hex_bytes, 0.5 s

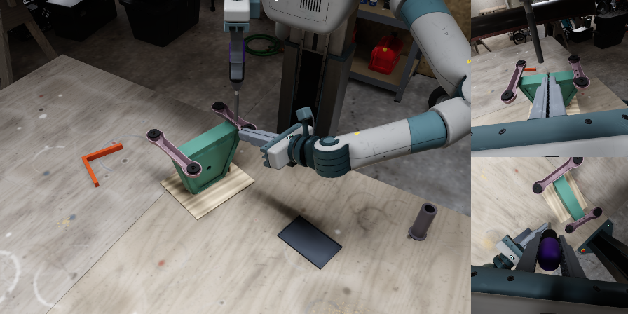R 4 521 813, 0 100 -1, 1 1 100, 33. L 27 705 800, -66 35 66, 71 2 70, 2. Base. Camera 976, 0 70 72, 100 0 0

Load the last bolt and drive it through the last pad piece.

7ED804811800800800D188008008007F78097EAFFF800800800
